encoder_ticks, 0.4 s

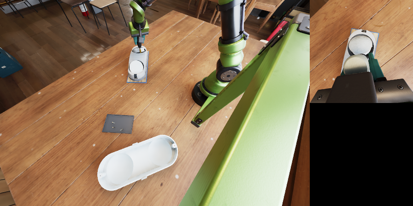R joints -23 25 -16 98 -26 45 37, 505 25 149, 37 -22 -90, -51 -86 0, 34. Camera 21 451 527, 30 -36 -88, -77 -64 0
1791,2333,1862,3160,1752,2563,2465,34

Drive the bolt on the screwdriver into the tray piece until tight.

1793,2336,1863,3165,1756,2553,2469,0
